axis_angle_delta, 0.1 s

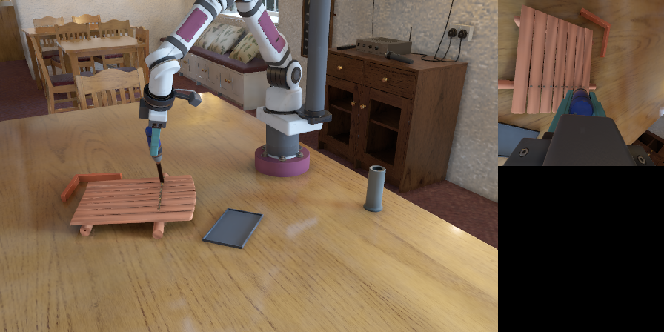R 408 49 166, 3 -46 -89, -31 -85 43, 30. Camera 664 1038 550, -43 -81 -41, -88 47 -1

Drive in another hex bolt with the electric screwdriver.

position: -0.1 -0.4 0.9; rotation: 0.90 -0.43 -0.04 1.7; gripper: 2.0
